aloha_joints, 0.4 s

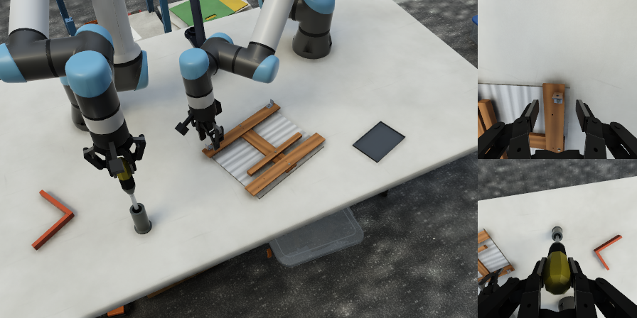R joints -15 -4 105 102 90 -7, 539 -407 273, 1 0 -100, -14 -99 0, 33. L joints 51 29 98 130 97 159, 372 -136 59, 12 4 -99, -95 -30 -12, 58. Camera 1210 -422 1073, -56 26 -78, 43 90 -1
[0.893, 0.512, 1.717, 2.272, 1.688, 2.771, 0.68, -0.253, -0.066, 1.830, 1.773, 1.572, -0.118, 0.39]

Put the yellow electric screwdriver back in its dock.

[0.893, 0.512, 1.717, 2.272, 1.688, 2.771, 0.68, -0.253, -0.050, 1.898, 1.857, 1.571, -0.117, 0.26]
